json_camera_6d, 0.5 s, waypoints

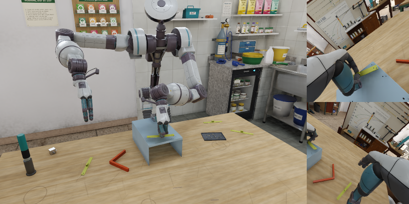R -340 53 1084, 1 93 37, 33 34 -88, 119, tips 21 -13 152, 30 130 154, 6 130 154. L 45 187 1139, 2 96 29, -22 -28 93, 0, tips 24 -46 133, 28 -69 135, 9 -56 78. Base. Camera 752, -1 -93 -37
{"right": {"position": [-0.340, 0.053, 1.084], "rotation": [0.943, -0.135, 0.303, 0.332, 0.345, -0.878], "gripper": 0.119, "thumb": [0.021, -0.013, 0.152], "index": [0.030, 0.130, 0.154], "middle": [0.006, 0.130, 0.154]}, "left": {"position": [0.045, 0.187, 1.139], "rotation": [-0.974, 0.086, -0.209, -0.225, -0.281, 0.933], "gripper": 0.000, "thumb": [0.024, -0.046, 0.133], "index": [0.028, -0.069, 0.135], "middle": [0.009, -0.056, 0.078]}, "base": [0.000, 0.000, 0.000]}

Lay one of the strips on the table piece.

{"right": {"position": [-0.340, 0.052, 1.083], "rotation": [0.943, -0.136, 0.304, 0.333, 0.343, -0.878], "gripper": 0.119, "thumb": [0.021, -0.013, 0.152], "index": [0.030, 0.130, 0.154], "middle": [0.006, 0.130, 0.155]}, "left": {"position": [0.048, 0.191, 1.126], "rotation": [-0.873, 0.181, -0.453, -0.485, -0.222, 0.846], "gripper": 0.000, "thumb": [0.025, -0.053, 0.129], "index": [0.029, -0.063, 0.132], "middle": [0.009, -0.055, 0.079]}, "base": [0.000, 0.000, 0.000]}
